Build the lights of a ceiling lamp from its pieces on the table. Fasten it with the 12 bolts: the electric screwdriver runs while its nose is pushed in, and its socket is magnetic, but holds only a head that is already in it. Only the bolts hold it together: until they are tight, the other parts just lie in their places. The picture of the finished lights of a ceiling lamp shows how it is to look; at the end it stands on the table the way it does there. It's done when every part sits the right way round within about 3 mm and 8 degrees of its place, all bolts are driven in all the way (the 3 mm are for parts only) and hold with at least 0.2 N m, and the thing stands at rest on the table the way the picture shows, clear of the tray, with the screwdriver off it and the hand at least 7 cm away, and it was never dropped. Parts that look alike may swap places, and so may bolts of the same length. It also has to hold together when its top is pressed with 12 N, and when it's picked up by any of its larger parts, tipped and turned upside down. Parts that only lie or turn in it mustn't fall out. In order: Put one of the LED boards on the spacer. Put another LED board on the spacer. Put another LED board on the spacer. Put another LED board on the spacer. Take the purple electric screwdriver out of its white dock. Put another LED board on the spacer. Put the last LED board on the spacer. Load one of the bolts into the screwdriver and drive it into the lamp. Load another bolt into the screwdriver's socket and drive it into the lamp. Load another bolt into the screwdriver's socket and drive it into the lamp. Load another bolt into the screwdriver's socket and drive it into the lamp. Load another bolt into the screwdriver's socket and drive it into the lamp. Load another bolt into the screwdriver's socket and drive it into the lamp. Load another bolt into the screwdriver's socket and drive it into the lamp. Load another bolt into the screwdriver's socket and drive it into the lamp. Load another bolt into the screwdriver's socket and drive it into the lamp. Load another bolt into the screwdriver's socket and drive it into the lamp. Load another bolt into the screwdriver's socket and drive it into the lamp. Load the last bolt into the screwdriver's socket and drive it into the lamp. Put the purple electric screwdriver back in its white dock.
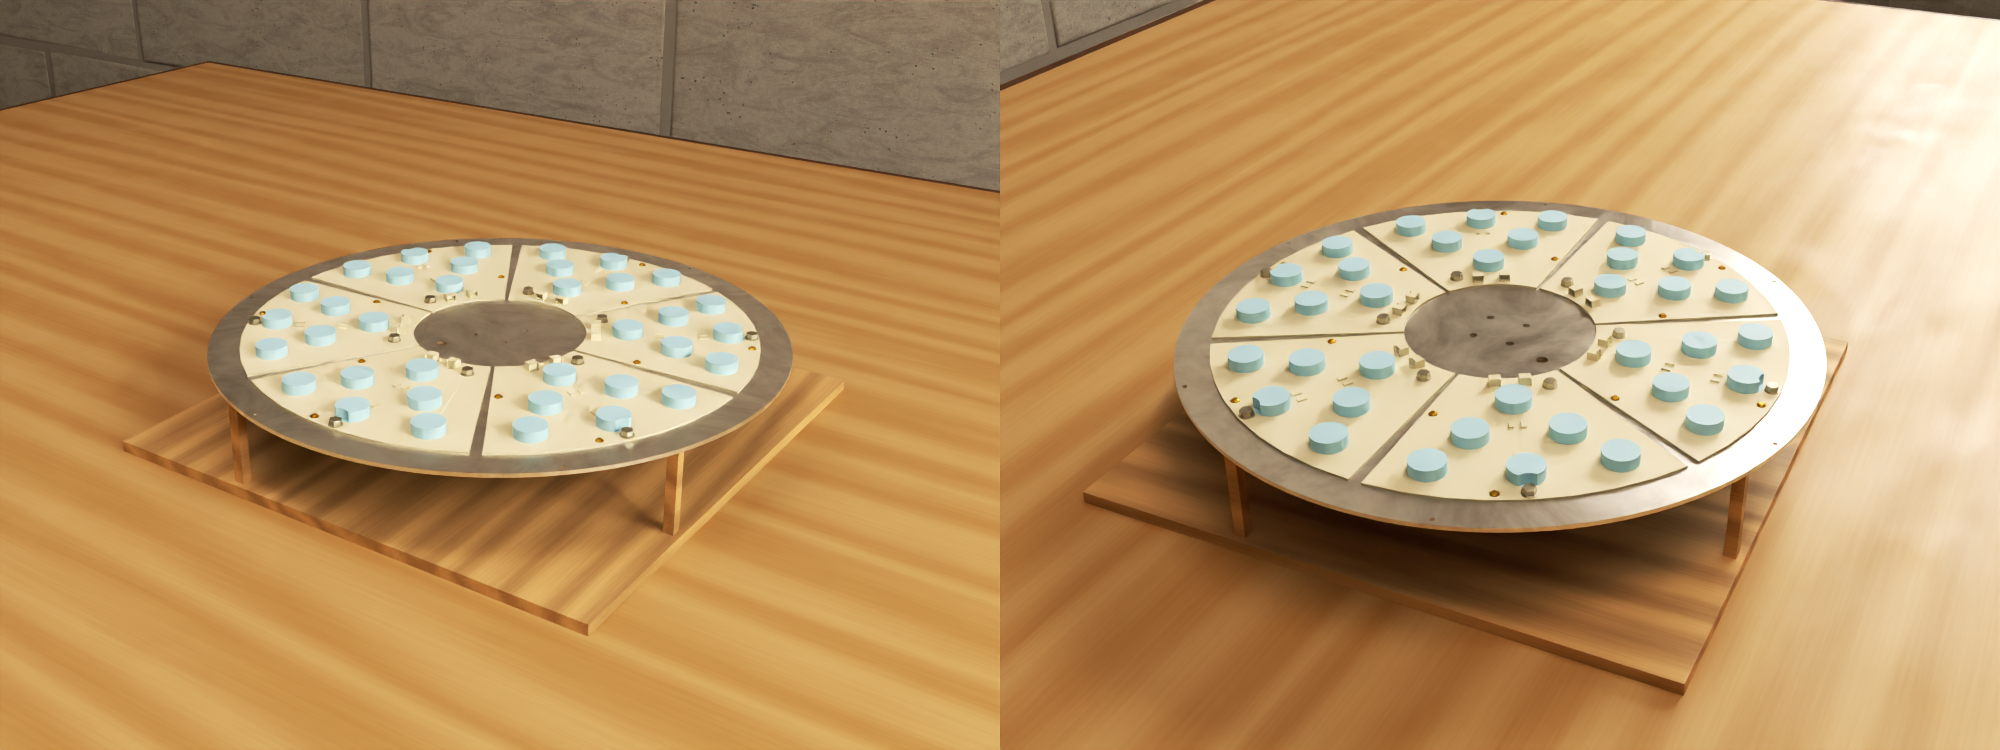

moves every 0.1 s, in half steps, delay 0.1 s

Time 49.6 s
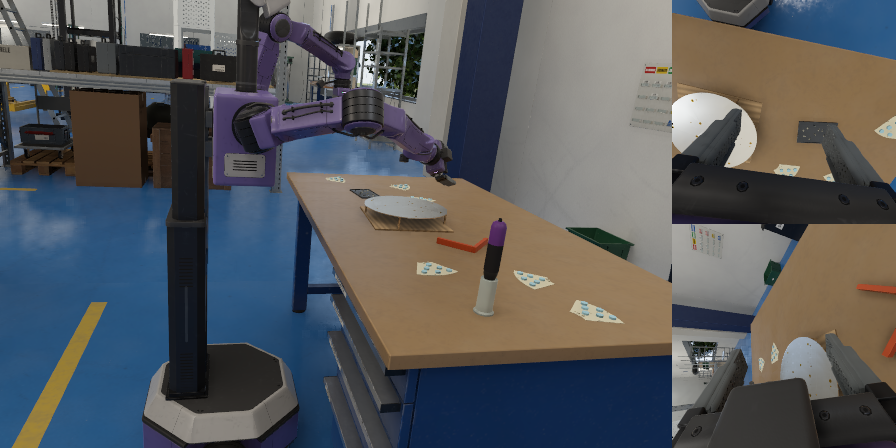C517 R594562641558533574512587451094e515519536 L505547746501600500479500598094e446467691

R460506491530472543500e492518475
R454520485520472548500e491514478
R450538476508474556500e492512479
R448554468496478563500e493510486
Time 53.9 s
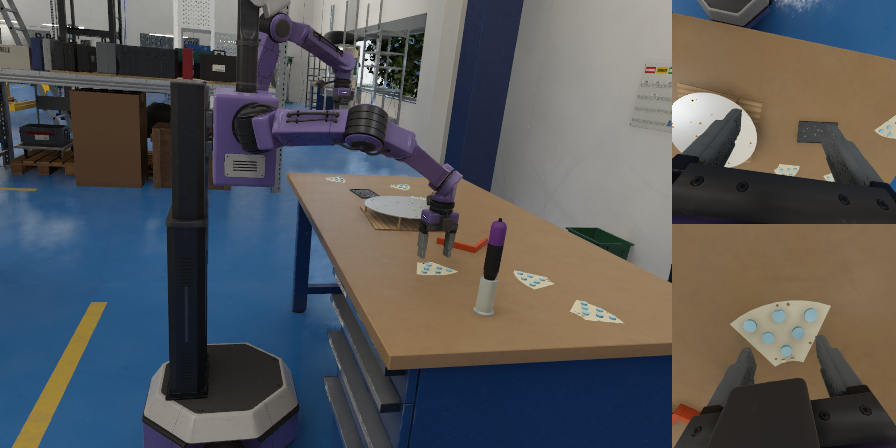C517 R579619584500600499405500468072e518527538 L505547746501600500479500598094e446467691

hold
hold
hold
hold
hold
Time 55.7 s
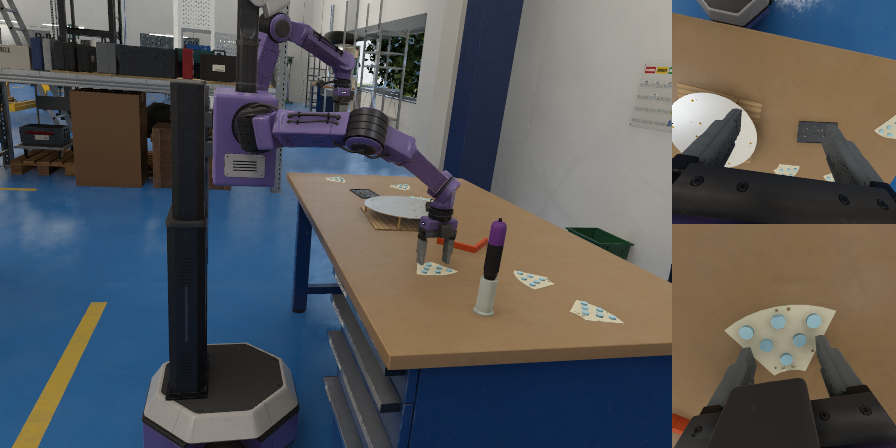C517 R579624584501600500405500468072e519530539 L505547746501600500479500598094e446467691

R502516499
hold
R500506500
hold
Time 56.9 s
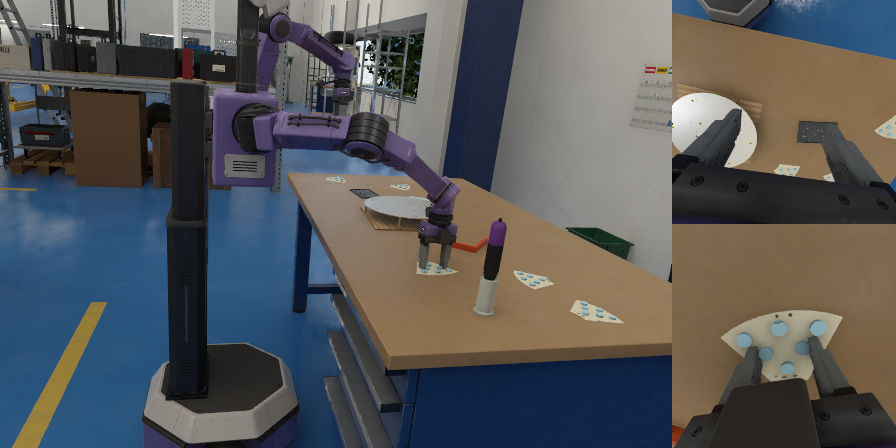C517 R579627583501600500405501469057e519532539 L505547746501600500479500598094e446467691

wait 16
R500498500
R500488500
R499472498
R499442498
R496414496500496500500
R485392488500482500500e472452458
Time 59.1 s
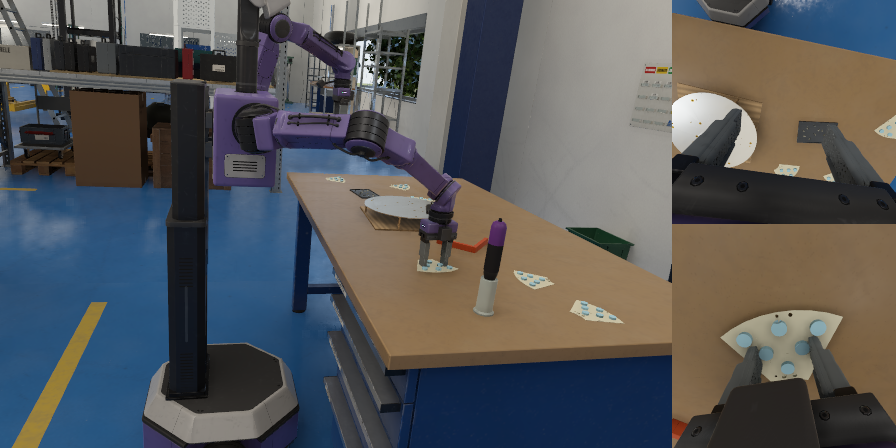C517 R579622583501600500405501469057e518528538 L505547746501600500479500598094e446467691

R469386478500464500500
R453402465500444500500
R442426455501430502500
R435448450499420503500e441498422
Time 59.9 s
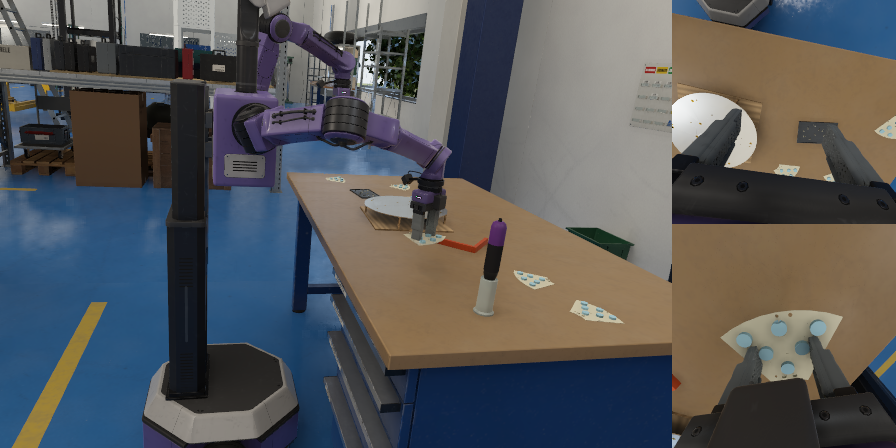C517 R565600572501600501440501420057e502523517 L505547746501600500479500598094e446467691

R429470444499414503500
R435472446499418503500
R442476451499426503500
R454482463499442503500
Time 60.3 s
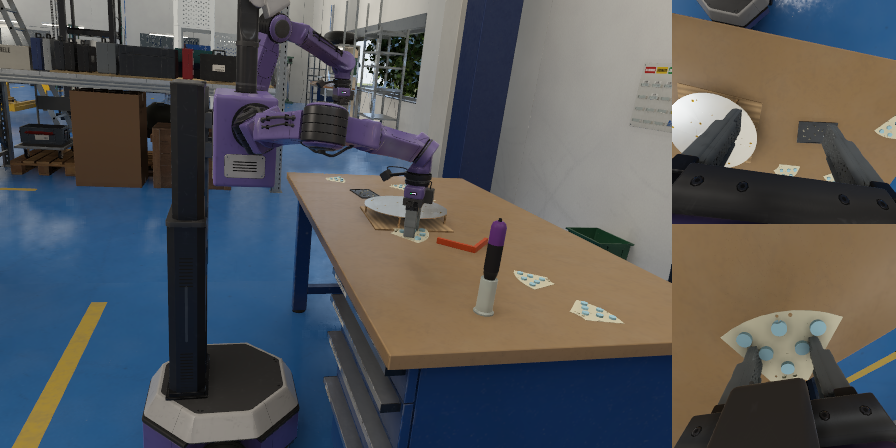C517 R556596565501600501475501403057e494526509 L505547746501600500479500598094e446467691

R467488474498458501500
R479494486
R489498492500488500500
hold
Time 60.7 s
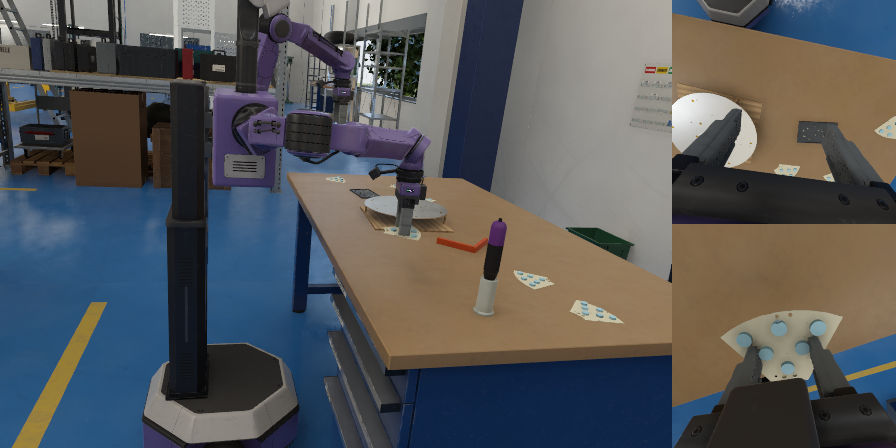C517 R550593561501600501501501400057e487529505 L505547745501600500479500598094e446467691

hold
hold
hold
hold
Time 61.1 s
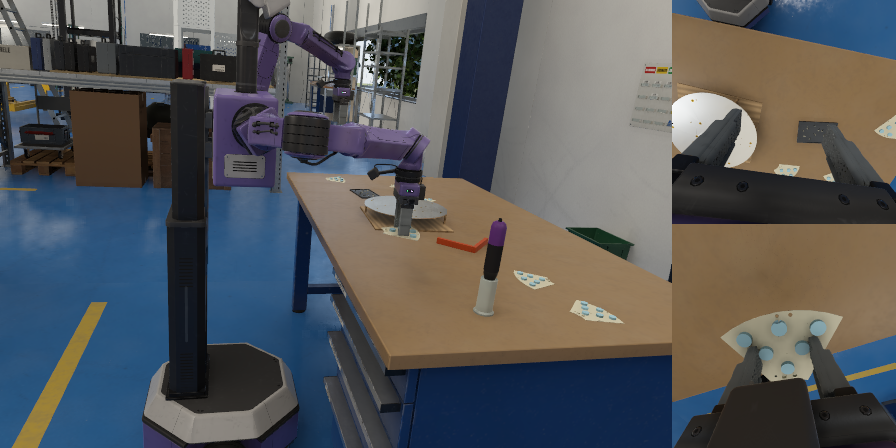C517 R549593560500600501503501400057e486529504 L505547746501600500479500598094e446467691

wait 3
L498506496499500503500
L496522488495502507500e505500515
L493544477490504516500e510502533
L488566463486506525500e513506556
L481586449481508534500e517514574
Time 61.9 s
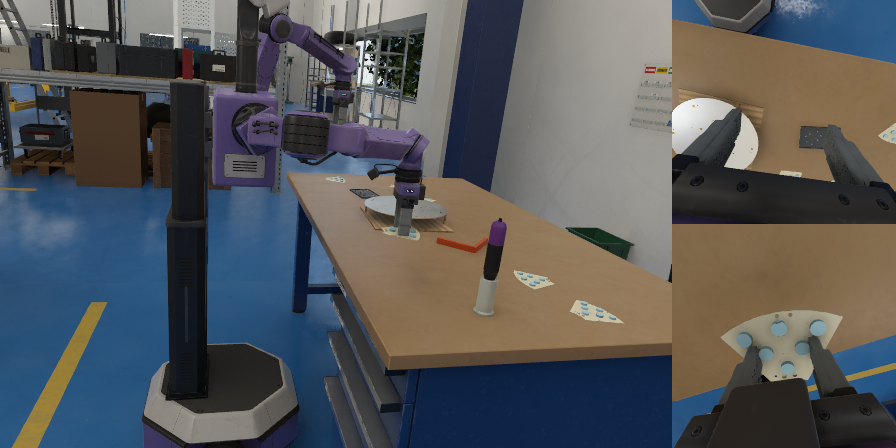C517 R549593560500600501502501400057e486529504 L504551744496600497480502598094e446467693

L475600437479512539500e522522592
L469608426478514545500e523534609
L469606420479518544500e523546623
L469600417482522540500e521560635
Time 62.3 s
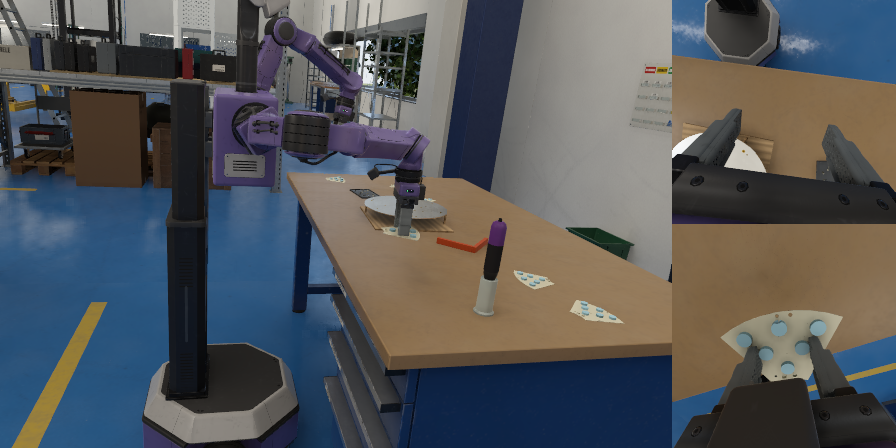C517 R549593560500600501503501400057e486529504 L500567733472595486485510598094e450472710

Re502506499 L476588420488524533500e515574640
L484576428494524523500e505590643
L497560441498520510500e495602641
L512546456503514496500e482614634
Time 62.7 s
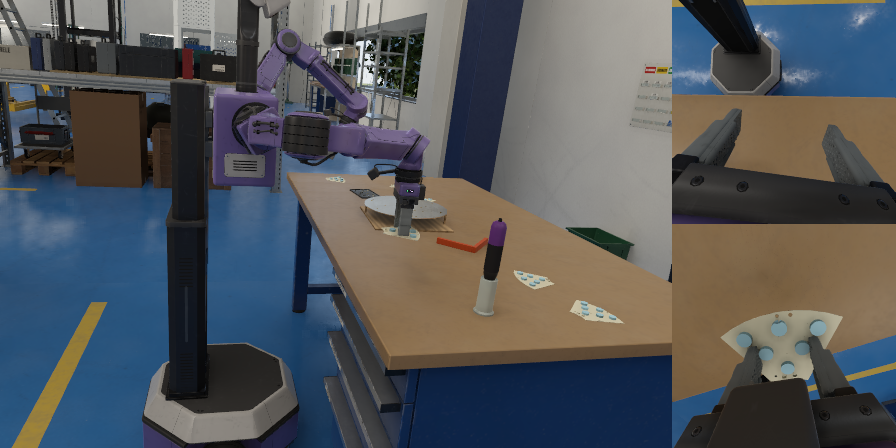C517 R549593560500600501503501400057e486530504 L496580721456589486496513599094e452484730

L525532474507504483500e471620624
L537518493511494472500e458624613
L547506512513482464500e448624598
L550494533516472461500e441620583
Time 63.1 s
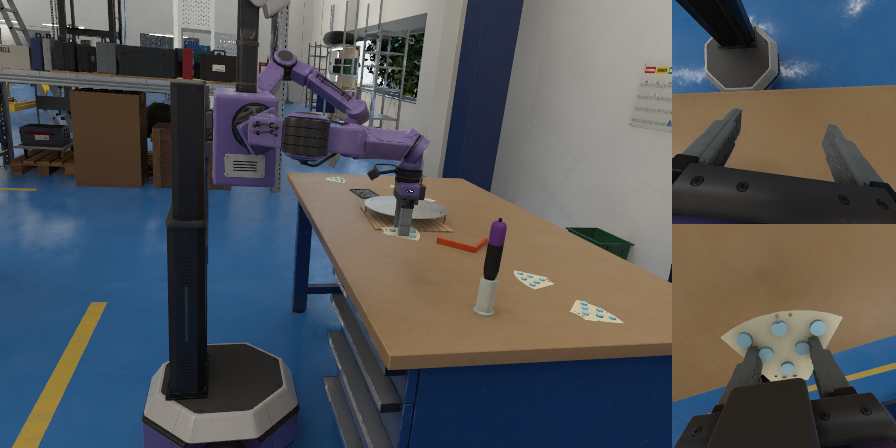C517 R549593560500600501503501400057e486530504 L500584718463592490499510599094e449497744

L550486551517464458500e436612568
L543480563518458460500e435600553
L535478570517456462500e437586539
L526478570515458468500
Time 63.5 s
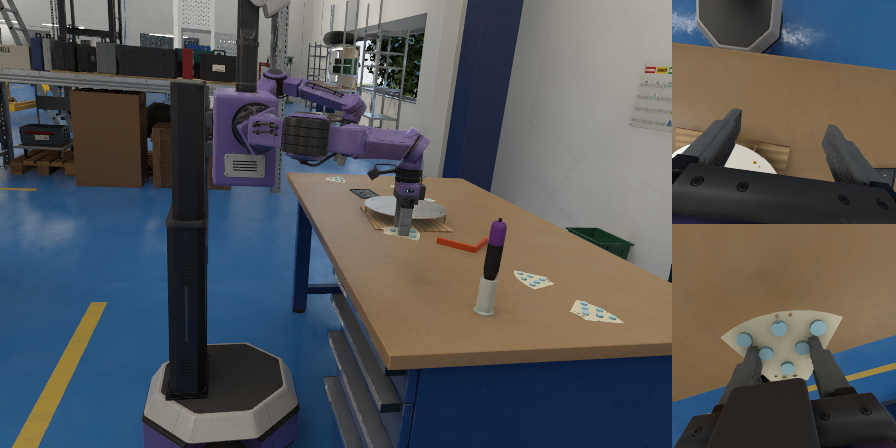C517 R549593560500600501503501400057e486530504 L508582726486599494479503598094e438517757

L520480562513464473500e452556520
L513484547510472479500
L506492530
L502496517
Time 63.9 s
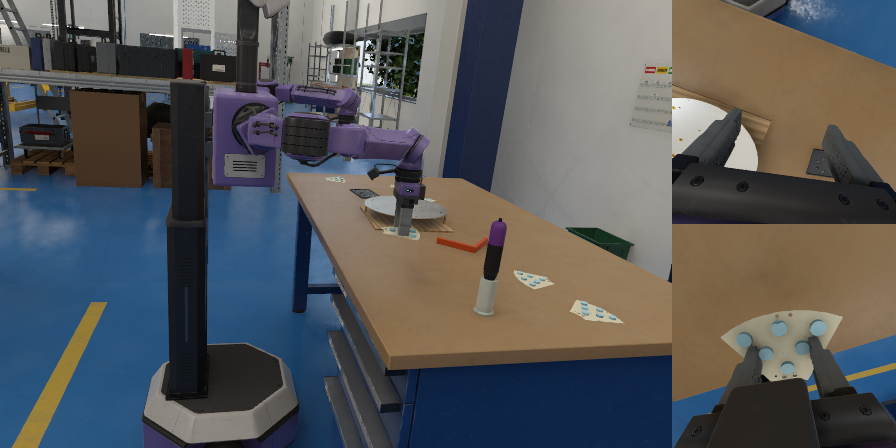C517 R549593560500600501503501400057e486530504 L510579734499600498464501593094e432523759

hold
hold
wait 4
L500506500
L500518500
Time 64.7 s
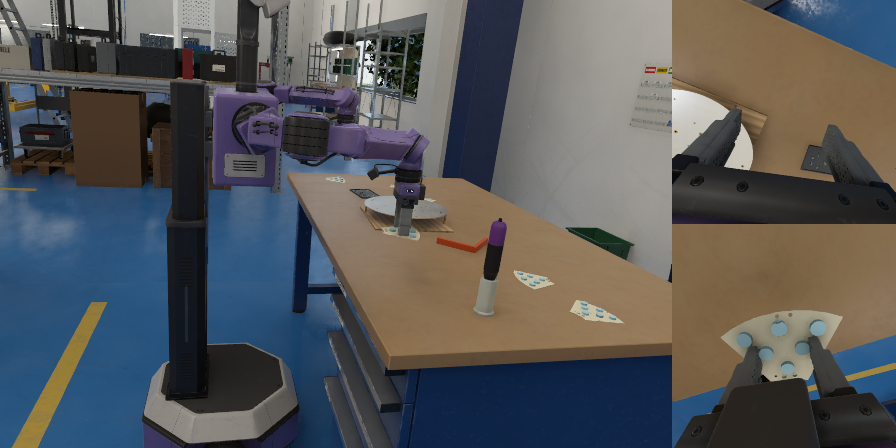C517 R549593560500600501503501400057e486530504 L510579735500600499462501593094e431525760

L503538501
L501564502
L501578502501498497500
L500574500
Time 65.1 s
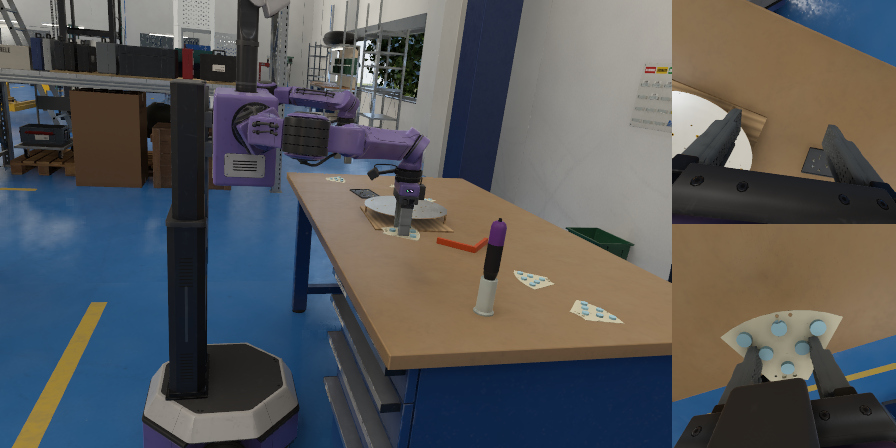C517 R549593560500600501503501400057e486530504 L511585735500600499462501593094e431526760

L500556500
L500532500500500500500
hold
hold
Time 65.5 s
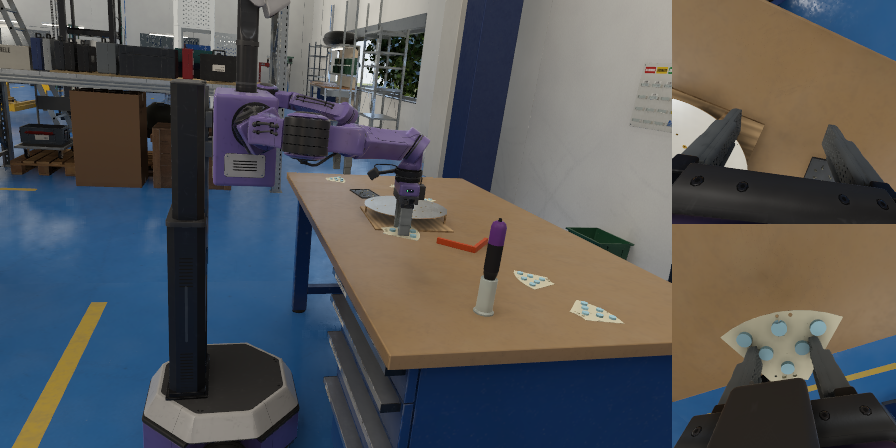C517 R549593560500600501503501400057e486530504 L511593736501600500462501592094e432527760

hold
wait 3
B500500501
R503500505500498500500 L495500503 B500500507
R507500514500496500500 L487500511500498500500 B500500516
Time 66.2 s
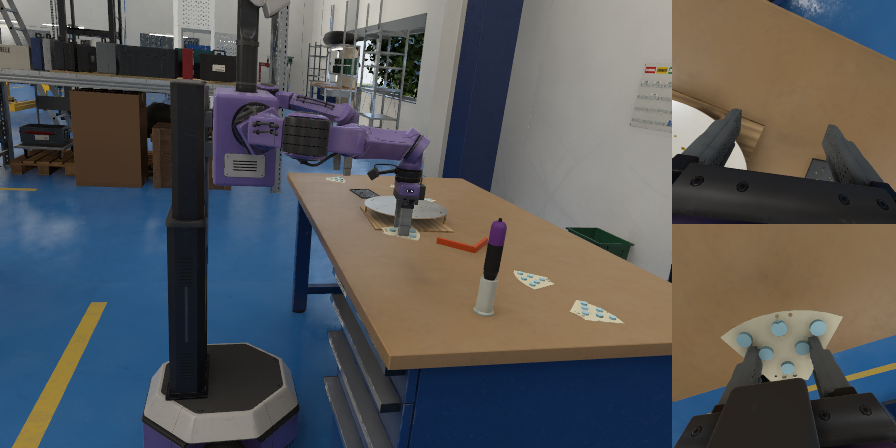C517 R549593560500600501503501400057e486530504 L511594736500600500462501592094e432527760

R513500529500494500500 L474500520500494500500 B500500527
R517498543500490500500 L463500530500490500500 B500500536
R520498553500490500500 L454502534500488500500 B500500545
R520498557500488500500 L451502531500488500500 B500500553
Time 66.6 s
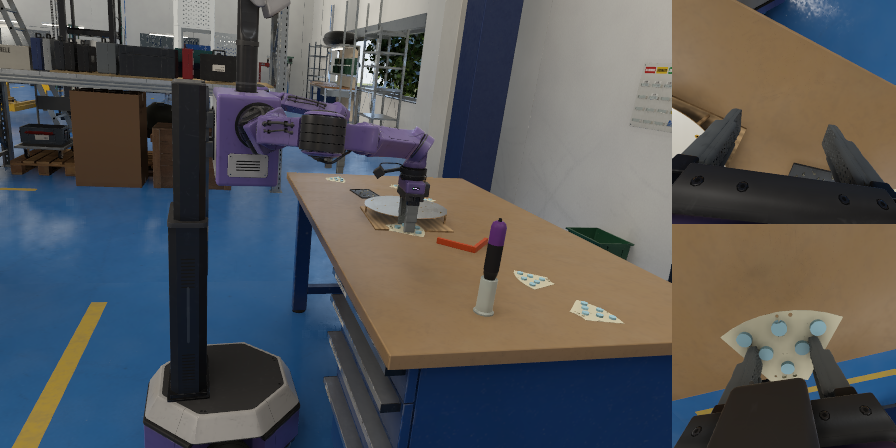C517 R556593574500600501514501401057e502527514 L498594745501600500452500588094e413531761

R517500556500488500500 L449500528500488500500 B500500561
R514500555500488500500 L449500523500488500500 B500500568
R510500551500490500500 L450500521500490500500 B500500574
R506498548500490500500 L454500516500490500500 B500500579
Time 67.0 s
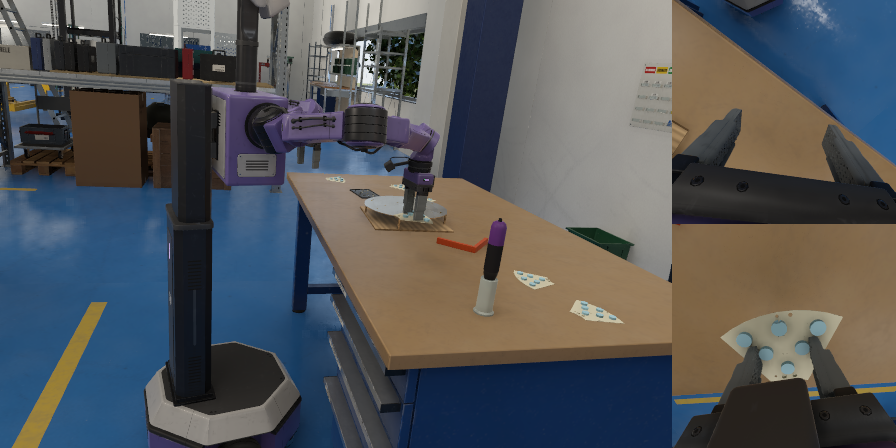C517 R563593602500600501533501406057e520524531 L472594757501600500435501576094e389536757

R503498541502492499500e521496532 L459500512500492500500 B500500583
R500498536502492499500 L463500507 B500500586
R498500528 L470500504501494502500 B500500588
R497500521 L476500501 B500500589
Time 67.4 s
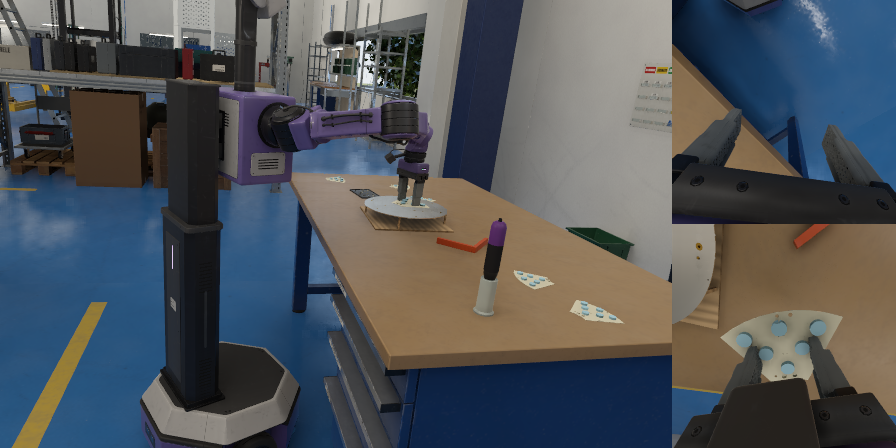C517 R563593646499600501561501420057e545523570 L429594766501600500415501553094e346543736

R496500515500498500500 B500500589
R497500508 L491500500500498500500 B500500587
R498500501 L500500500 B500500584
R503500492 L507500501500500500500 B500500580
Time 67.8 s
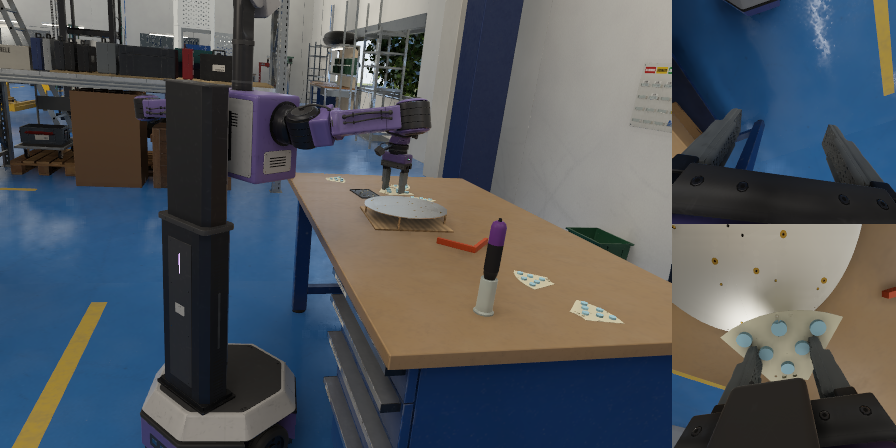C517 R552593682499600501579501439057e554522603 L392594763501600500404501529094e321544713

R508500485502502499500 L515498504500502500500 B500500575
R512500479502504499500 L522498504500504500500 B500500570
R516500474500506500500 L529498508500506500500 B500500563
R521500470500508500500 L535500512500508500500 B500500555
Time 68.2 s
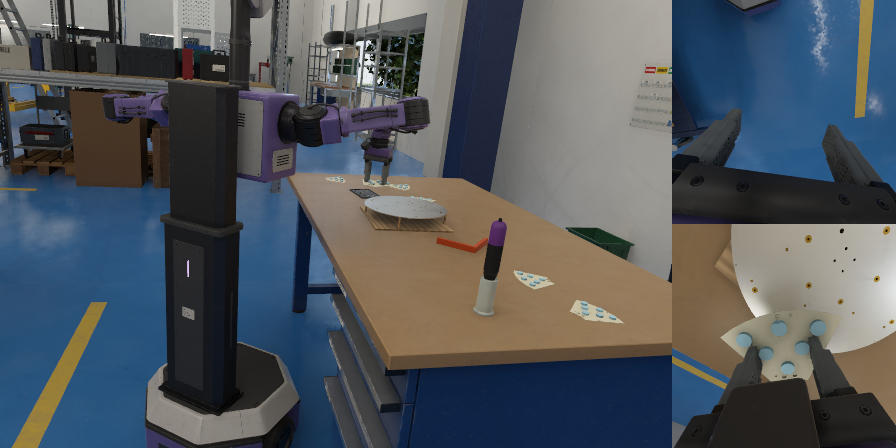C517 R540593704499600501589501454057e556523622 L369594756501600500401501512094e309543698

R525498465500508500500 L539500516500510500500 B500500546
R529500461500510500500 L546500520500510500500 B500500537
R534500456500510500500 L549500522500510500500e522462547 B500500528
R535500453498512501500 L553498525500512500500 B500500518
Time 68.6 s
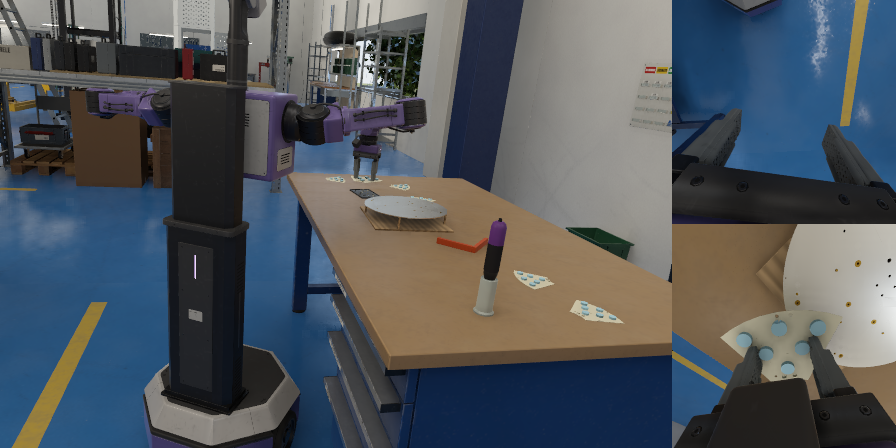C517 R532593715499600501593501462057e557524635 L356594750501600500400501502094e301538687

R536500451500512500500 L555498526500512500500
R539500449500514500500 L558498527500514500500 B503500497
R540500446500514500500 L561500528502514499500 B509500486
R541502444498514501500 L566500529502514499500 B517500474
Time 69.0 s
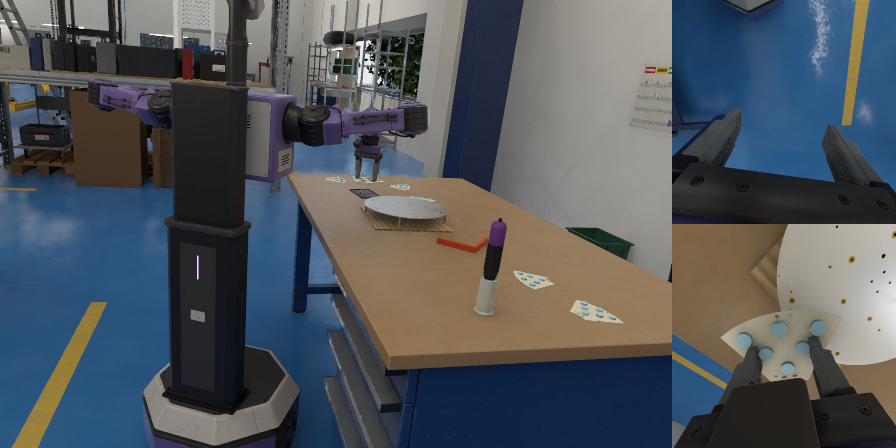C517 R535593711499600501591501459057e558528630 L360594752501600500400501506094e304531692

R540504442498514501500 L570500532500514500500e544464556 B525499462
R539504440497514499500 L573502530500514500500 B532499451
R536502437497516499500 L572500524500516500500 B538498442
R530500440497514499500 L567500518500514500500 B543497435
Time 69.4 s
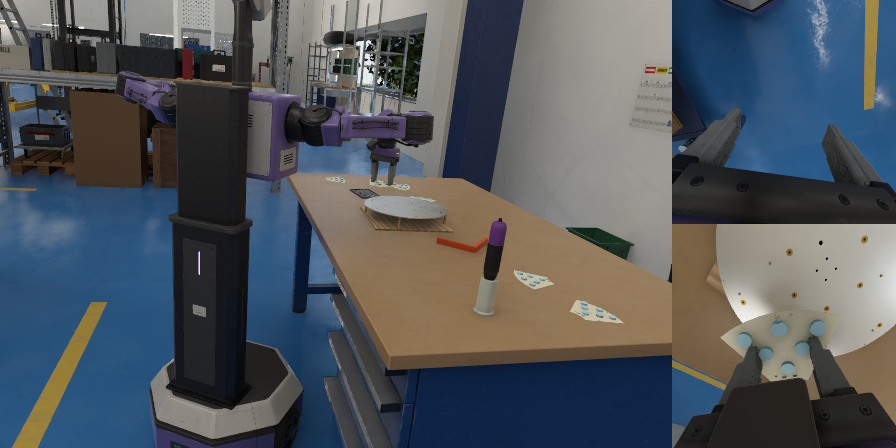C517 R551593700499600501583502445057e561533615 L385594770501600500403500522094e320525719

R523500444500514500500 L563498513502514499500 B548497427
R517502449500512500500 L554500509500512500500 B552496423
R512502456500510500500 L547500505 B555496418
R506502463500508500500 L539500503500508500500 B556495414
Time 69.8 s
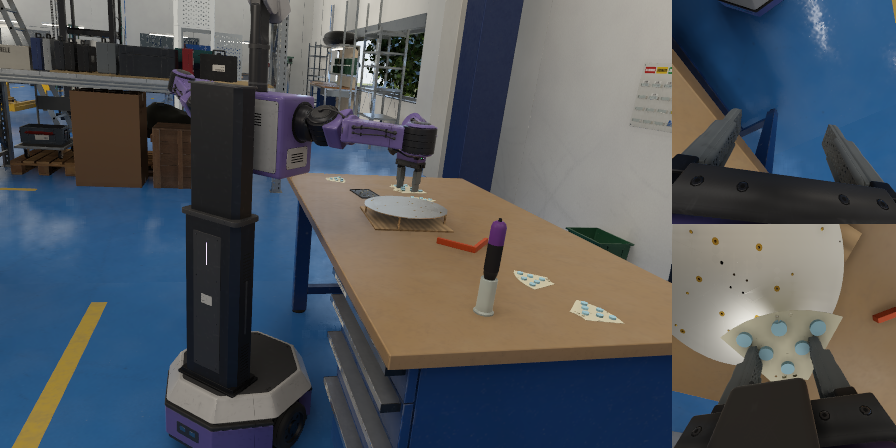C517 R572593681500600501566501424057e559539597 L431594792501600500412500547094e356521759

R504500471 L530500498 B557495415
R501500479498504501500e488504486 L521498496502504499500 B556495415
R499500489 L507498496e502506504 B555496419
R500500500498500501500 L497498499 B552496422
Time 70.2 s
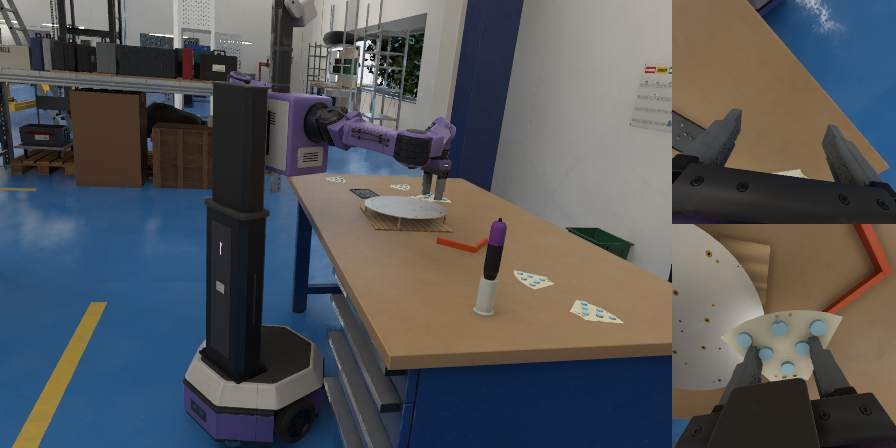C517 R589593660500600501542501409057e553543583 L485594805500600500428500570094e404519793

R501500511500498500500 L487500502500498500500 B549496427
R504498518500496500500 L480500505500496500500 B545497433
R506500526502494499500 L472498507500494500500 B539497443
R511500535500492500500 L462498514500492500500 B533498452
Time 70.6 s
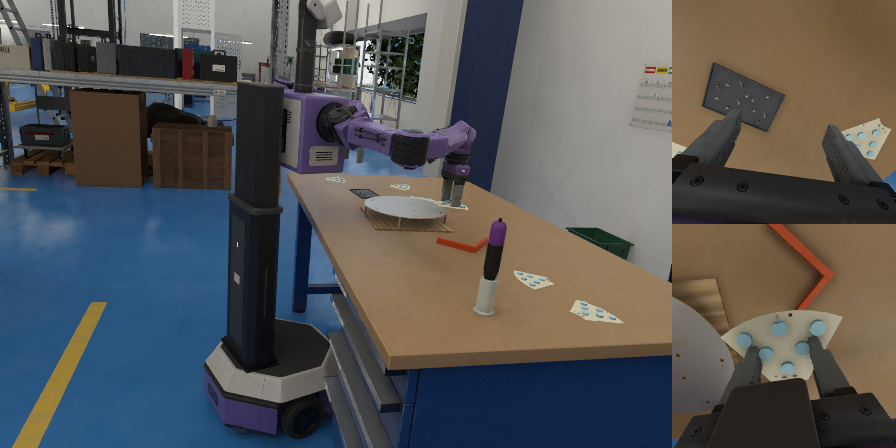C517 R602593642500600501521501402057e550540575 L532594807500600500445500584094e454521815

R511498544502490499500 L455498518499490498500 B526498461
R514496551501488497500 L447498524499488498500 B519499474
R518496558501486497500 L443500529500486500500 B511499484
R519498560499486498500e552464537 L439500531500486500500 B504499491
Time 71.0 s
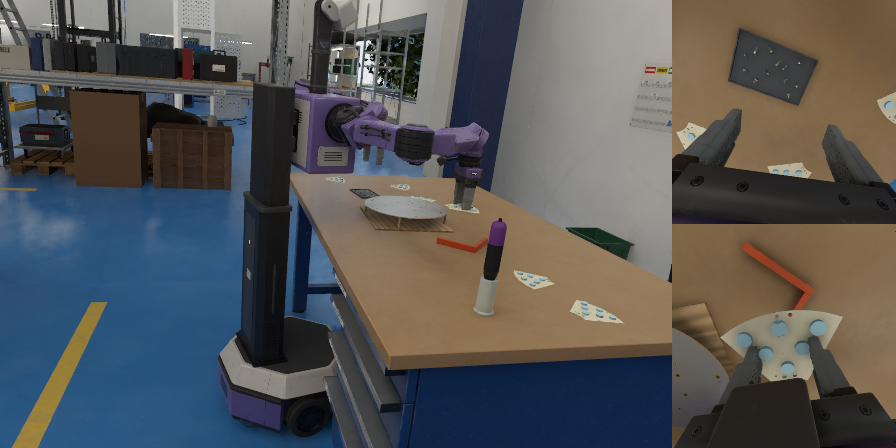C517 R608594639500600501516501401057e553537574 L547594807501600500450501587094e465522820

R514498551500488500500 L450500525 B500499485
R505498520500496500500 L478498509 B499499470
R494498479502504499500 L518498487500504500500 B499499451
R484502441502512499500 L552498465501512502500 B500499437
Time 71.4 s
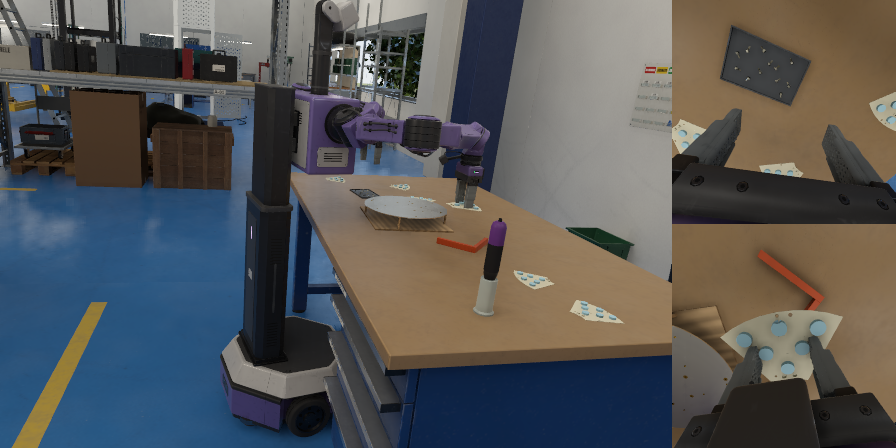C517 R609593642500600500518500402057e556532576 L545594809501600499448501586094e463526821

R473504424503516501500 L565498452501516502500 B500499429
R467502429500514500500e434544471 L558498451502516499500 B500499426
R471500452498512501500 L541500461 B499499428
R479498477498506501500 L521500479499506498500 B500499432
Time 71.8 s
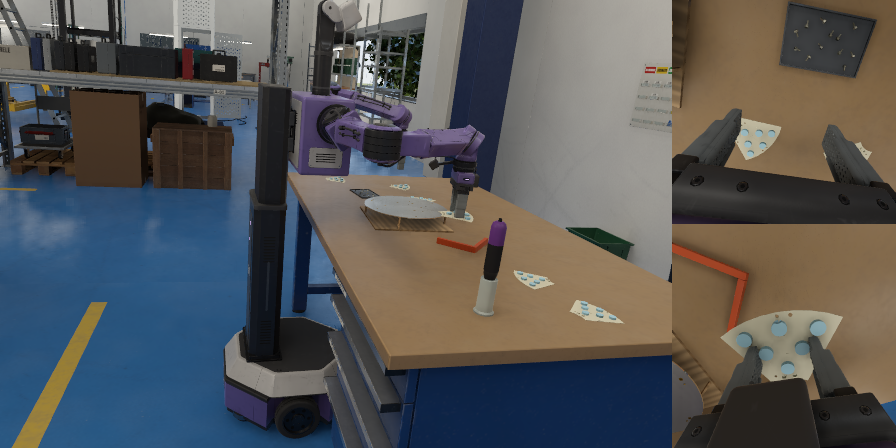C517 R592594605501600502490502401057e517540557 L577594784500600500475500597094e506521816

R495500498498502501500 L502502499499500498500e503504501 B500499442
R514500520500496500500 L488500520500496500500 B500499456
R534500541500490500500 L470500542500490500500 B499499474
R550498560500484500500e575454512 L454500564500484500500
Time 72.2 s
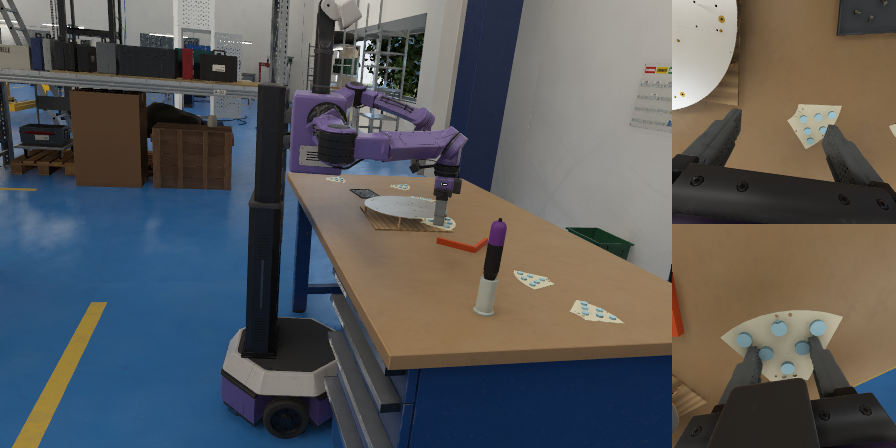C517 R578594587501600501474501403057e501538552 L591594766501600500490500599094e522521811

R556496568500482500500 L446500574500482500500
R553496565500482500500 L449502568498484501500
R541498546 L463500547500488500500
R525500528 L476500528
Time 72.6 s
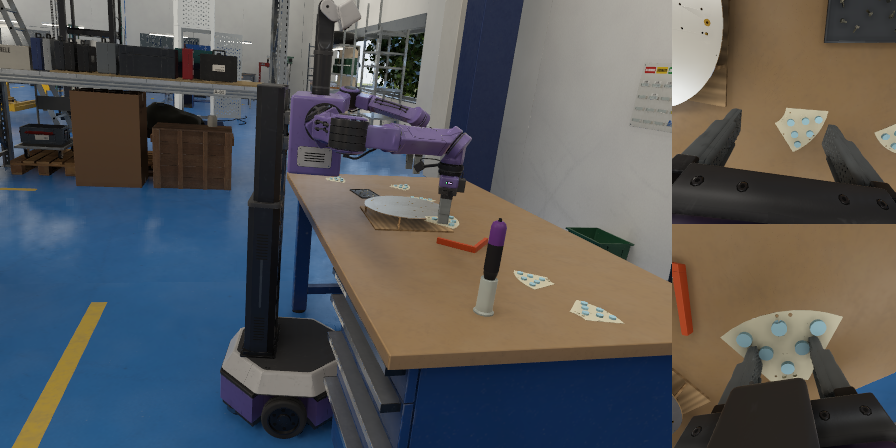C517 R584593595500600501481501402057e511532554 L585594775501600500483501599094e513526816

hold
L494500505500498500500
hold
R501500502500498500500
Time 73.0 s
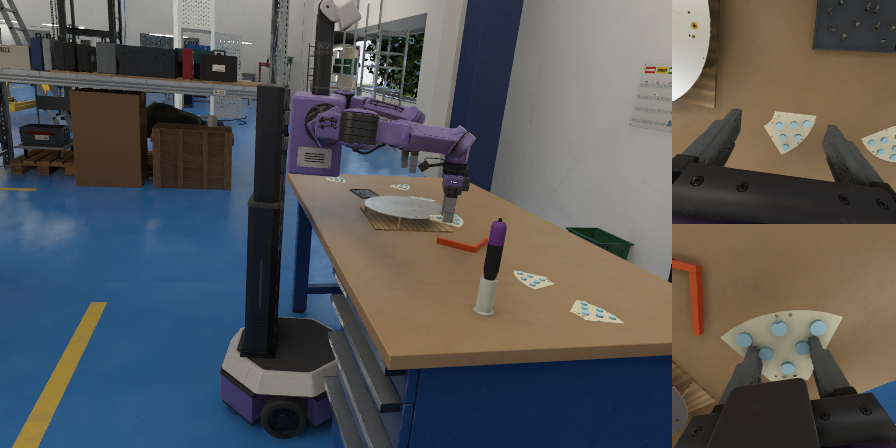C517 R587593599500600501484501401057e515529555 L582594778501600500480501598094e509529818

hold
hold
hold
hold
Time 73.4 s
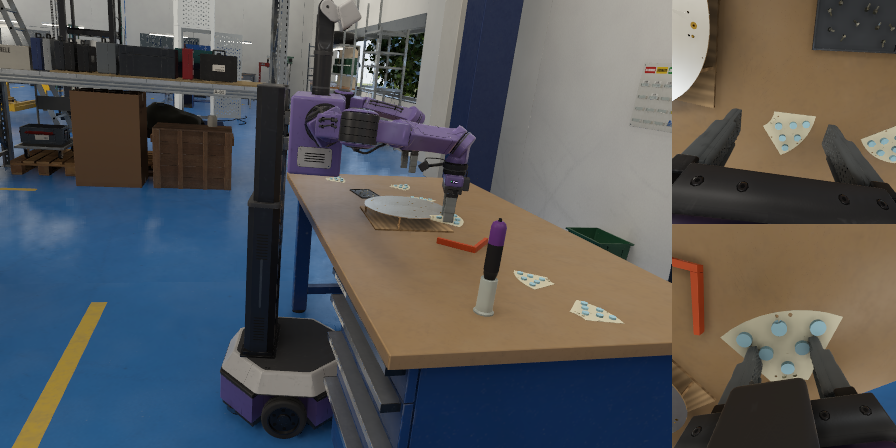C517 R587593599500600501484501401057e515529556 L582594778501600499480501598094e509529818

hold
B500500500
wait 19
R502500504500498500500
R503502510500490500500
R505502524500476500500
R508504543500458500500
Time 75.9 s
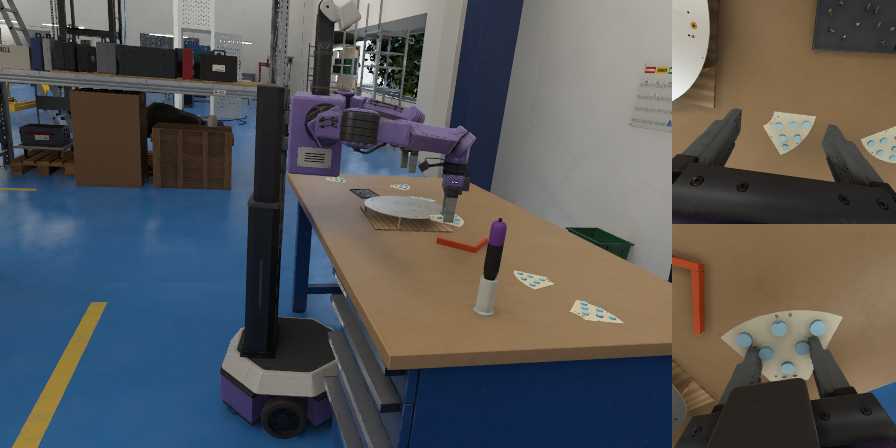C517 R588594600500600501488501401057e516529556 L582594778501600499480501598094e509529818

R513506561500440500500
R515508575500426500500
R518510585500416500500
R520510589502410499500
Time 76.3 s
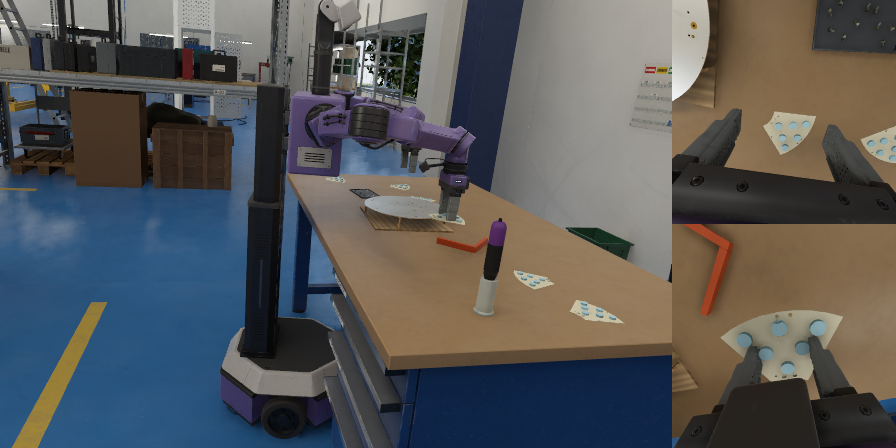C517 R590595610500600501522501402057e524525559 L582594778501600499480501598094e509529818

R521512590502408499500e566488538
R521512590502408499500
R519512591502408499500
R519514591502408499500e566500547
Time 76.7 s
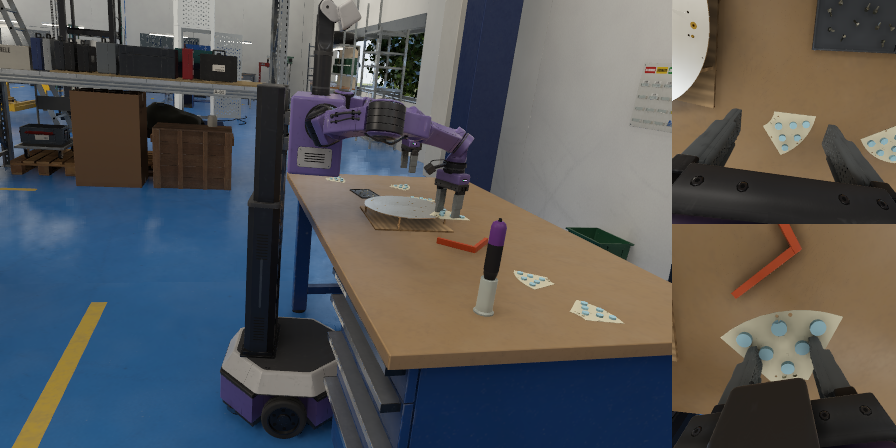C517 R592596624499600501565501424057e534523566 L582594778501600499480501598094e509529818

R516514590500408500500
R512514590500408500500
R506514589502406499500e555512546
R501512587502406499500
